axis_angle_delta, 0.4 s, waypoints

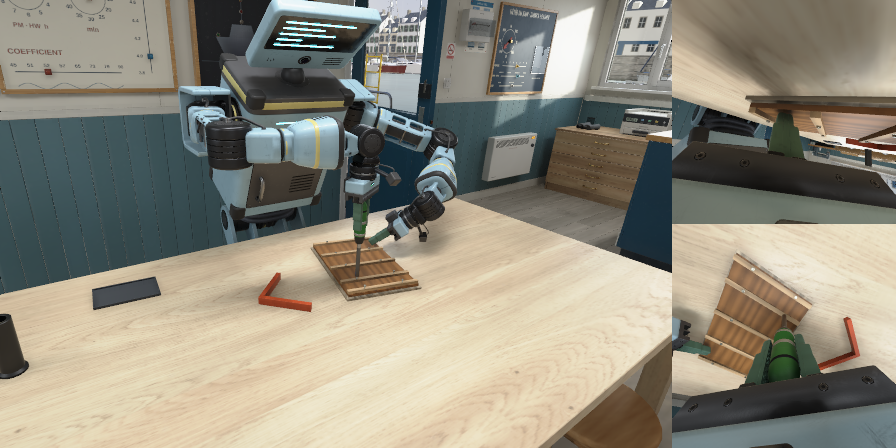R 485 -18 939, 0 -1 -100, 50 -87 1, 30. L 326 167 790, -55 -55 -63, 71 -70 0, 0. Base. Camera 1241 -632 1321, -76 54 -37, 57 82 3

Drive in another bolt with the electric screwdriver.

right position: 0.1 -0.3 0.1; rotation: 0.94 0.31 -0.13 0.6; gripper: 0.0
left position: -0.1 0.1 -0.6; rotation: 0.87 -0.49 -0.04 0.7
base: 0.0 0.0 0.0
